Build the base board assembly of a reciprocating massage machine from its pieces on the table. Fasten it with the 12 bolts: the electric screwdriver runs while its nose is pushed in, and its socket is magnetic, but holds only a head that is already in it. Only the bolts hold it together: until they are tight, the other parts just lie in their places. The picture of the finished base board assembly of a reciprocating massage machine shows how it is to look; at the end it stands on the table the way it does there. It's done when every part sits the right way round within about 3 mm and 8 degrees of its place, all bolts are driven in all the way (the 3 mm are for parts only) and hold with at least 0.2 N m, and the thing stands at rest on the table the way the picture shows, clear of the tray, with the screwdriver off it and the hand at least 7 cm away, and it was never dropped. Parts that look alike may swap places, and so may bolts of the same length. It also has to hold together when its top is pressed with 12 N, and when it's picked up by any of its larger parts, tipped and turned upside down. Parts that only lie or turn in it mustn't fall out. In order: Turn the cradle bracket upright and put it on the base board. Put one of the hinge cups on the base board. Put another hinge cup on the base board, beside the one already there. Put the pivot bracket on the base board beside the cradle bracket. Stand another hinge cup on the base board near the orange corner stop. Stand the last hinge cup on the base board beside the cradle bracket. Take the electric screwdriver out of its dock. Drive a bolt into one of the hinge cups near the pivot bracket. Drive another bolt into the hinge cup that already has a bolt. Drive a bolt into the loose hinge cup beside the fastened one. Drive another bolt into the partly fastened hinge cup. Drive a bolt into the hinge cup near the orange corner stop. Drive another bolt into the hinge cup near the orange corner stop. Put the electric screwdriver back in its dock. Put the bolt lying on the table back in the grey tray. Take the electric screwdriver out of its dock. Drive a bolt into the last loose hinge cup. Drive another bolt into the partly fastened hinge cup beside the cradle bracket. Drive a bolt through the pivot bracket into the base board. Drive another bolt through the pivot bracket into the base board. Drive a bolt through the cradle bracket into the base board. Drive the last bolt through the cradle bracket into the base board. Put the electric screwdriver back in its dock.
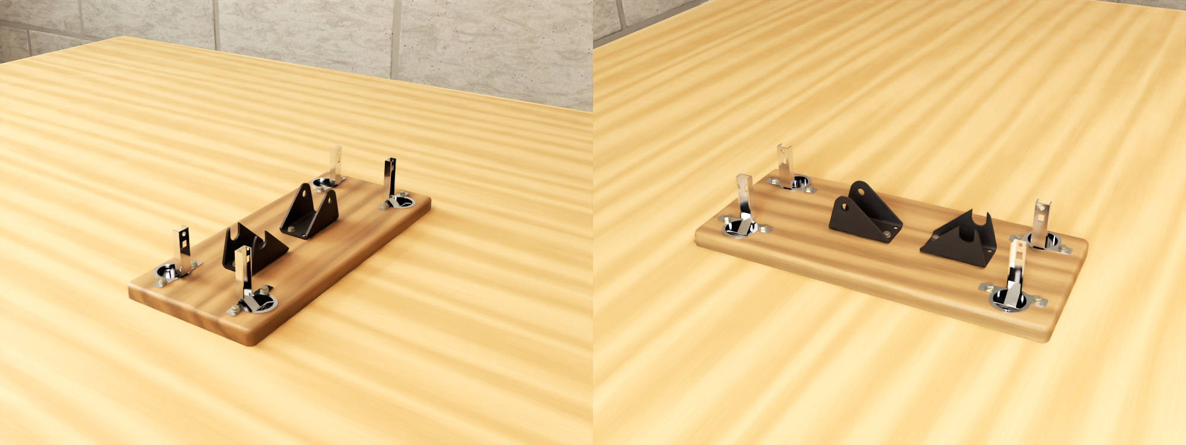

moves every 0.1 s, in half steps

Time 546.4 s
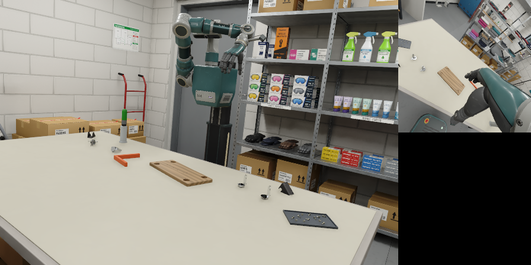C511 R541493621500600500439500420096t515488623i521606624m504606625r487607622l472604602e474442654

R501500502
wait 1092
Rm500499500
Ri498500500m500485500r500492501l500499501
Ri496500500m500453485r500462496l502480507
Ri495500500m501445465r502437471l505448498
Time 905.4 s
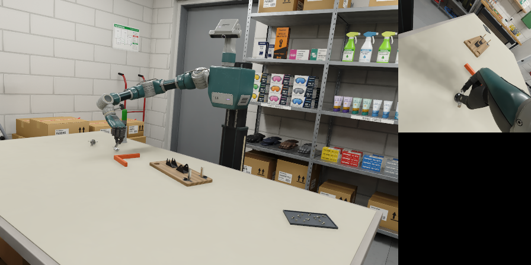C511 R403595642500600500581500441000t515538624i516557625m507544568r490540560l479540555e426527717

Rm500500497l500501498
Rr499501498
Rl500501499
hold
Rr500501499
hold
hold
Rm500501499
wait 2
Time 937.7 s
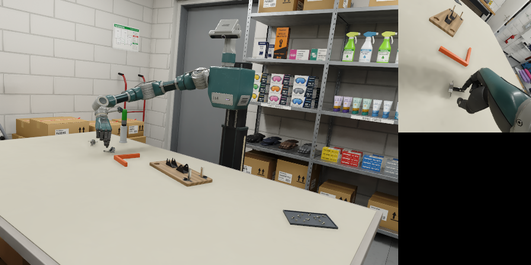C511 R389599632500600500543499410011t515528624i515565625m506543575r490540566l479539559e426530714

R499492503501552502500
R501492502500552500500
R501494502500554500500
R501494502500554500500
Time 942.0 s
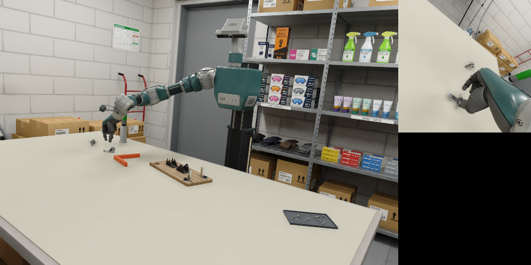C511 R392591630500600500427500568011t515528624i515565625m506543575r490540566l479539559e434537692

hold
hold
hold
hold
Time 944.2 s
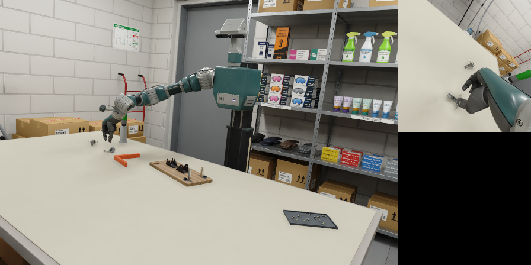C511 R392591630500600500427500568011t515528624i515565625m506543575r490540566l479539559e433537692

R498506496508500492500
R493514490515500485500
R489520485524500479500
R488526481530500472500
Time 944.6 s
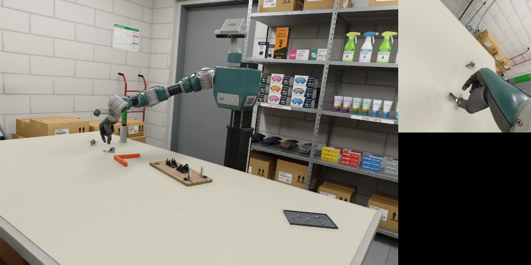C511 R390594628510599512427500568011t515528624i515565625m506543575r490540566l479539559e434538683

R486530482533500471500
R491532489530498474500
R500530496521498482500
R505528502511500491500
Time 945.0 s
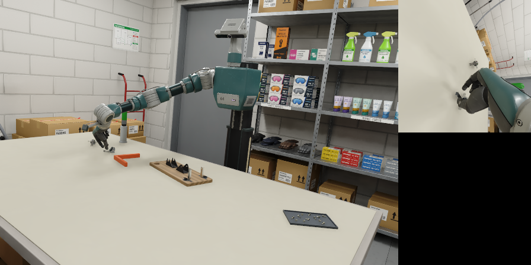C511 R389601626529590532427500568011t515528624i515565625m506543575r490540566l479539559e438538662

R508524508505500496500
R509520507
R507512506
R505504502
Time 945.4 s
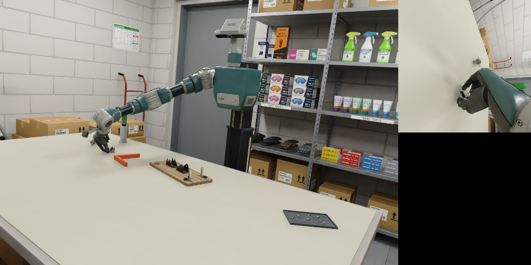C511 R390605627531589534427500568011t515528624i515565625m506543575r490540566l479539559e440540660

hold
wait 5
Rt500502500i500498500
Rt500505500i500495500
hold
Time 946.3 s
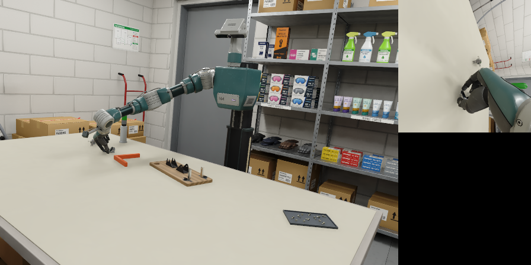C511 R390605627531589534427500568009t515530624i516564626m506543575r490540566l479539559e440540661

Rt499505500i500495500
Rt500504500i501495500
Rt500504500i501495500
Rt500505500i500494500
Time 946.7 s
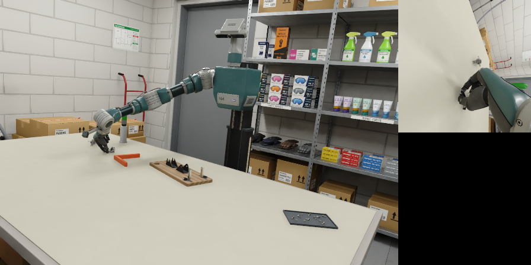C511 R390605627531589534427500568002t515534625i516559626m506543575r490540566l479539559e440540661

Rt500504498i500496498m500500499
Rt501509497i501491496m500500497r500500498l500500498
Rt501513495i502487494r500500497l501500497
Ri502488496m501500497
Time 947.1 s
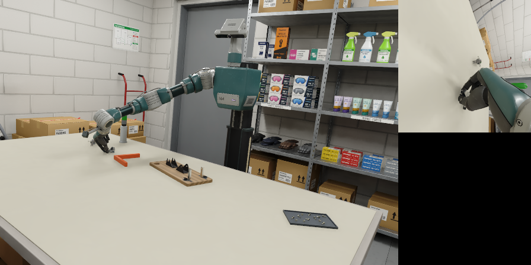C511 R390605627531589534427500568000t515535624i516557625m506544572r490540564l479539558e440540661

Rm501500497r500500497l501501497
Rt502513496m500500497r500500497
Rt502512496m500500497l500500498
Rm500500497r500500497l500500498
Rm500500497l500500498
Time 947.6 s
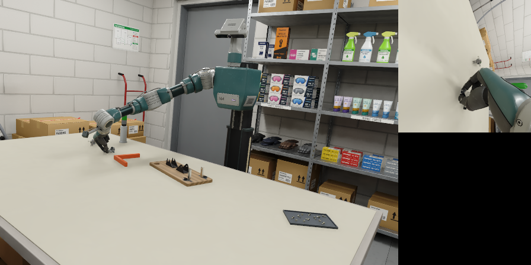C511 R390605627531589534427500568000t515536624i516557625m507544568r490540560l479540554e440540661

Rm500500497r500501497l500501498
Rm500500497l500501498
Rm500500497r500501498
R505492502499500503500m500501498r500501498l500501499
R505486502496500506500m500501498
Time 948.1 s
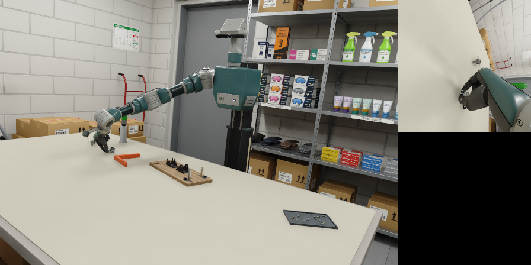C511 R390605627530589533427499568000t515536624i516557625m507544564r490542557l479541551e439540661

R504480505491500508500r499501499
R506474504486500513500r499502499
R506474504481500517500
R507478506478500520500e485496563
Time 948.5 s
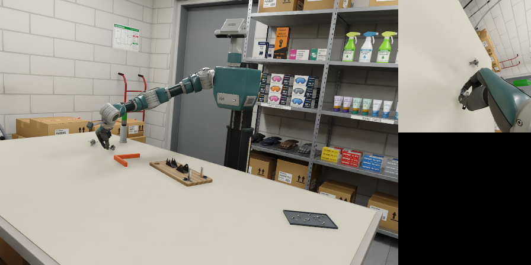C511 R390600628520596522427499568000t515536624i516557625m507545563r490543556l478542551e436540672

R507480506475500524500
R507484506473500524500
R506486504473500524500
R506490504473502524500
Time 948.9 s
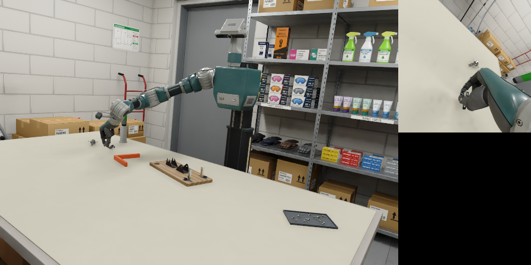C511 R391597628501600502427499568000t515536624i516557625m507545563r490543556l478542551e434540687

R507496506473502524500i502488495
R507500506473500524500
R507502506473498524500
R509502505473500524500i502488496
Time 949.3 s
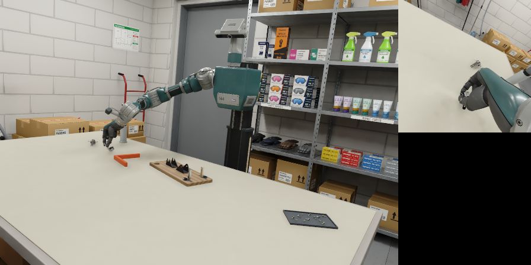C511 R391597628483597482427499568000t515536624i516557625m507545563r490543556l478542551e435541698

R508502503475500524500
R506502504476500521500e504494535
R505502502483500516500
R505500502489500509500
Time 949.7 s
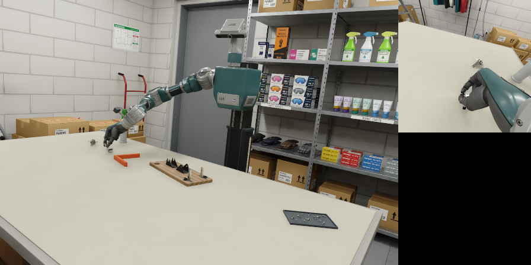C511 R391598628471590469427500568000t515536624i516557625m507545563r490543556l478542551e437540706

R503498501493500505500
hold
hold
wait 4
R503500501t502509497i502490496
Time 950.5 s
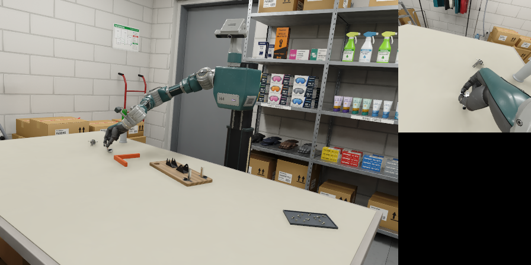C511 R391598628469589466427500568000t515536624i516557625m507545563r490543556l478542551e437540707

R503502501t501507498i501492497
R506504504i501493498
R509502505t501506498i501495498m500500501r500500501
R510500509t501505499r500499501l500499501
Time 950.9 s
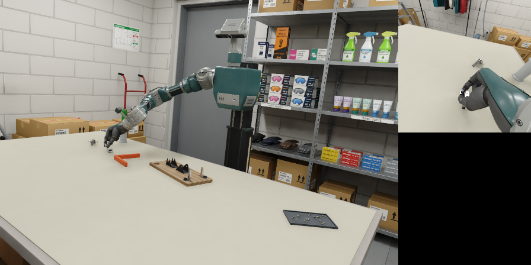C511 R392598629469589466427500568001t515535624i516557625m507545563r490543556l478542551e437540708

R511500511i501495499m500500502r500499502
R511500511t500504499m500499502l501499502
R508502509i500496499m500499502r500500502
R507502506m500499502
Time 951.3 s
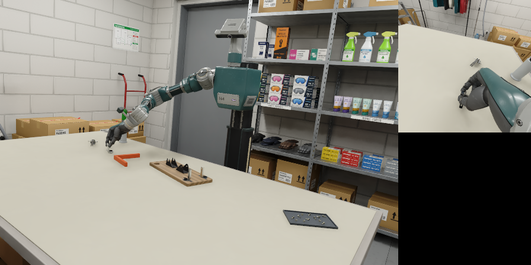C511 R393598631469589466427500568001t516535624i516557626m507544565r490542558l479541553e437540710

Rm500500502r500499501l500500501
Rr500499501
hold
Rm500500501
Rl501500501
Rr500500501
hold
Rt500507498i501494498
Rt500512496i502488496m500500499r500500499l500500499
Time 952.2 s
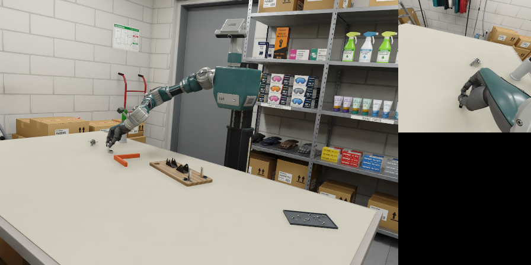C511 R394598631469589466427500568000t516536624i516557625m507544568r490541561l479541555e437540710

Rt500508498i501492498
Rt500501500i500499500m499500500r500500499l501500500
R503498501t500499500i500501500m500500501r500500501l500500501
R503498501504500498500t500498500i500502500r500500501
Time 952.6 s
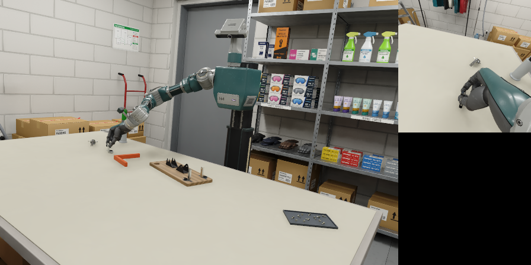C511 R394598631469589467427500568001t516534624i516557626m506544568r490541560l479540555e437539710

R500494500508500494500t500501500i500499500
R498488496514500487500t500501500i500500499
R498482496520500481500t500496500i499505500
R499478494525500476500t500493500i499508500m500500502r500500502l500500502
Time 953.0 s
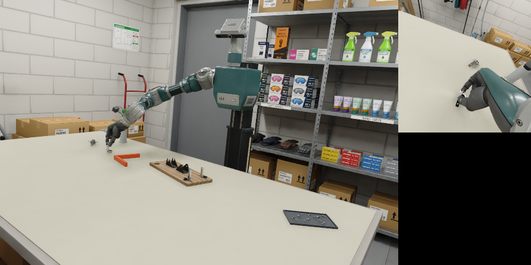C511 R393596631479595478427500568004t515533624i516560625m507544568r490541561l478541555e436539706

R499478494527500476500t500492500i499508500m500499504
R498478496528500475500t500497500i500504500
R497480497526500478500i500501500m499499503r500500502l500500502
R498486496517500484500m499500502r500500502
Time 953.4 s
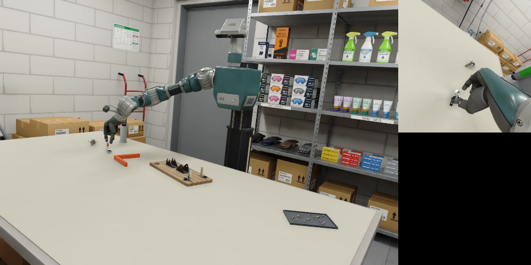C511 R393592631496600497427499568011t515528624i515566625m506543572r490541563l478540558e434539696

R502492499511498489500m500500502r500500502
Rm500501502r500499502l501499502
R503498501
hold
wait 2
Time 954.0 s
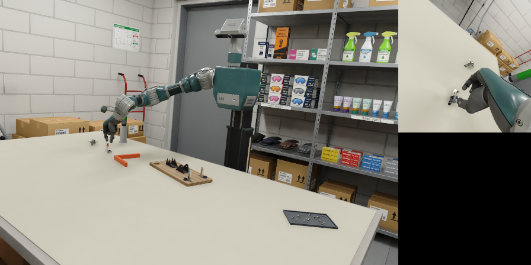C511 R393592631500600500426500568012t515528624i515566625m506544574r490540566l479539560e434538693

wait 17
R499500498
R496504495
R493510494500502500500
R494518496
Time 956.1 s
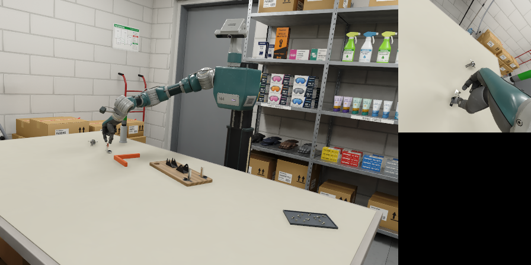C511 R392593630500600500427500568012t515528624i515566625m506544574r490540566l479539560e434539692

R499520498e499502494
R502520499
R502512499
R502508499
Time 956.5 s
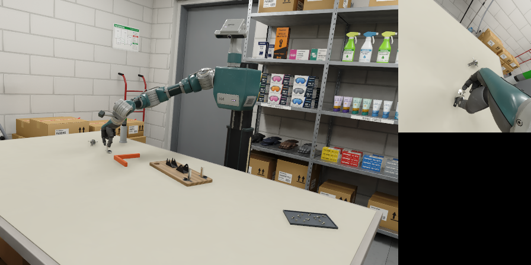C511 R391597629500600500427500568012t515528624i515566625m506544574r490540566l479539560e434540691

hold
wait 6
Rt500501500i500499500
Rt499505500i500495500
hold
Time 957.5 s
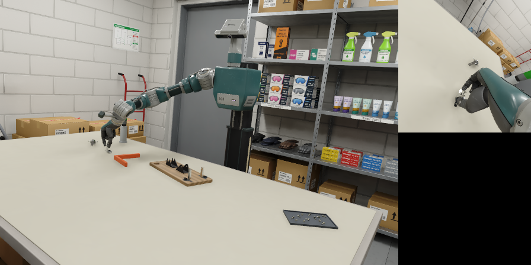C511 R391598629500600500427500568008t515530624i515563626m506544574r490540566l479539560e434540691

Rt499505500i500495500
Rt500504500i500495500
Rt500504500i500495500
Rt501504500i501494500
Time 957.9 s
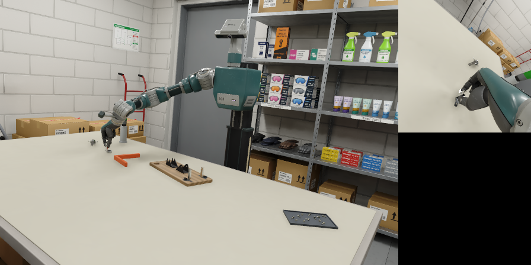C511 R391598629500600500427500568002t515534625i516558626m506544574r490540566l479539560e434540691

Rt500502499i500497499
Rt501506498i501494498m500500498r500500499l500500498
Rt501508497i501493497m500500497r500500497
Rt501509498i501492498l500500497
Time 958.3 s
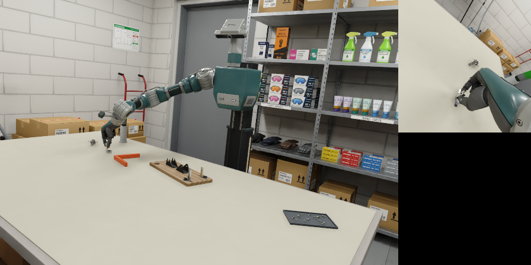C511 R391598629500600500427500568001t515535624i516557626m506544573r490540565l479539558e434540691

Rm500500497r500500497
Rm500500497r500500497l501500498
Ri501492497m500500497l501501498
Rm500500497r500500497l500501498
Rm500500497l500500498
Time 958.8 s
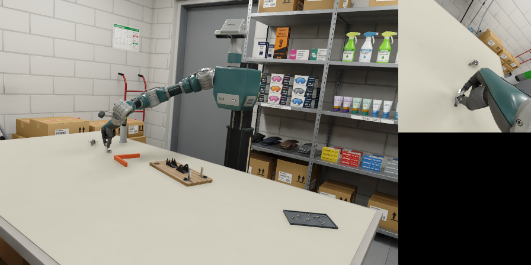C511 R391598629500600500427500568001t515535625i516557626m506544568r490540560l479540554e434540691

Rm500500497r500501498l500500498
Rm500500497r500501498l500501498
hold
Rr500501499
hold
Rr500501499
Ri501493498
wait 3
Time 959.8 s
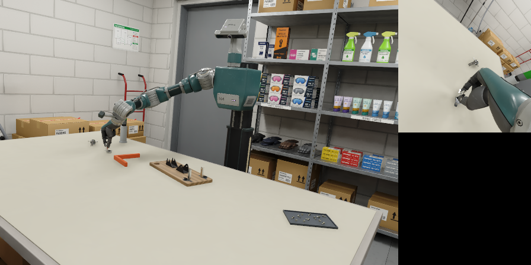C511 R391598629500600500427500568000t515535625i516557626m506544565r490542557l479541552e434540691

R503494501
R503486501
R503470501
R503450501
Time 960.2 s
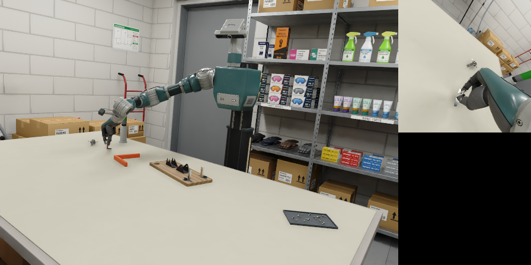C511 R391594629500600500427500568000t515535625i516557626m506544565r490542557l479541552e434539691

R504438498500498500500
R509438496500492500500
R517450493498484501500
R528468488498470501500
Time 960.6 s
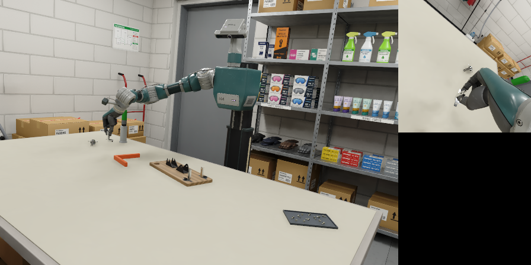C511 R393582628500600499421500561000t515535625i516557626m506544565r490542557l479541552e432535693

R536484483497458499500
R542494480496452500500e499486533
R545498479496450500500
R545498479496448500500
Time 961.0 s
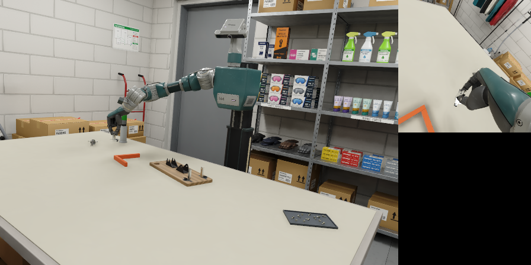C511 R401581624500600497406501533000t515535625i516557626m506544565r490542557l479541552e432532700

R546500480496446500500
R546500480496448500500
R543498479496448500500
R543498479496448500500
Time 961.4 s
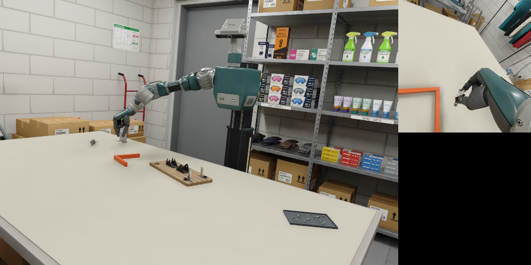C511 R411581619502600495401502489000t515535625i516557626m506544565r490542557l479541552e433530707

R545500479496448500500
R545500479496448500500e502482525
R544498477496448500500
R543496478496448500500
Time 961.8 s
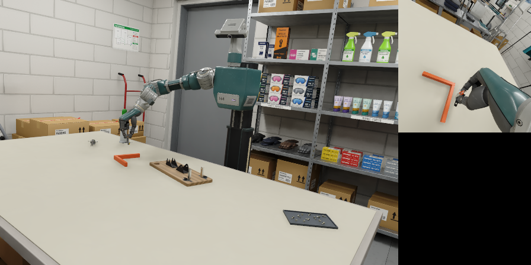C511 R421581614504600494413501451000t515535625i516557626m506544565r490542557l479541552e433527712

R543498478496448500500
R543498478496448500500
R544498477497448497500
R544498477498448496500
